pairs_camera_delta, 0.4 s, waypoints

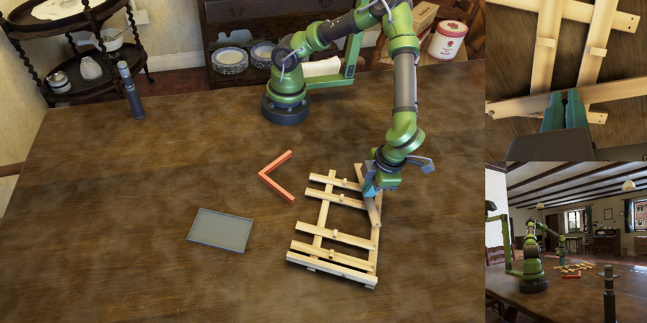R 328 74 864, -3 58 81, -4 -81 58, 7. Camera 1508, -4 -67 -74

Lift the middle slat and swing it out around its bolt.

position x=+8 y=-2 z=-2 rotation rx=+0.9 ry=+3.7 rz=+3.7 grip=-7
